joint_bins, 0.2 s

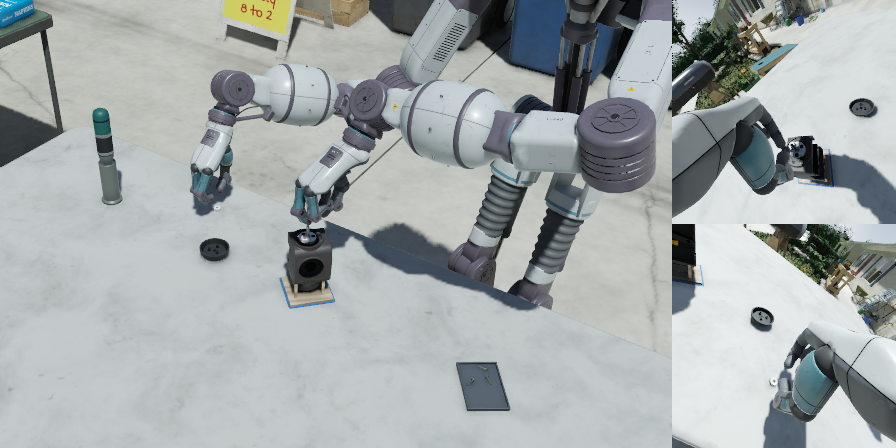R joints 22 14 16 88 32 -76 -37, 669 -408 38, 0 0 -100, 94 35 0, 9, tips 25 37 133, 26 80 135, 8 55 93. L joints 82 27 -97 104 35 -78 90, 655 -45 180, -1 0 -100, -100 -4 1, 1, tips 25 -43 133, 27 -72 136, 9 -56 79. Torso joints 564. Base. Camera 1482 913 1112, -54 -59 -60, -76 64 5

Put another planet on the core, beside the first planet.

128 128 128 128 128 128 128 21 128 128 128 128 128 128 128 128 128 127 118 129 117 129 125 133 0 128 128 128 128 128 128 128 128 128 128 128 128 128
